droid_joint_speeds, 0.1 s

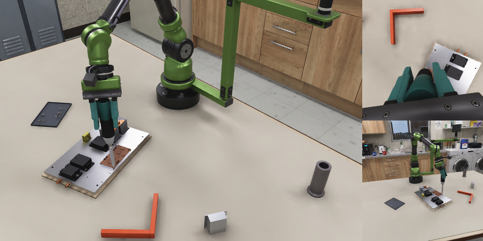R joints 0 17 22 99 -8 56 126, 425 194 195, 20 29 -94, 83 -56 0, 38. Camera 781 890 757, -54 -60 -59, -74 67 0

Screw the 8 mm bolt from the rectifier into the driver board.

[-0.03, 0.01, 0.00, 0.01, 0.00, -0.02, 0.04, 0.98]
